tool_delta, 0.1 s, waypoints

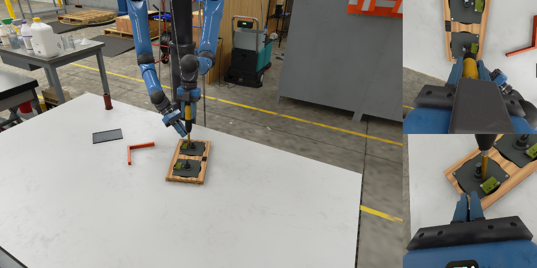R -81 731 1105, 59 67 -45, -60 0 -80, 8. L -55 584 1035, -4 99 -14, -97 -1 24, 31. Base. Camera 791, 0 55 83, 100 -1 0

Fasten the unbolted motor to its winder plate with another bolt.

R500500500499500500501 L499500501500500500469 B500500500
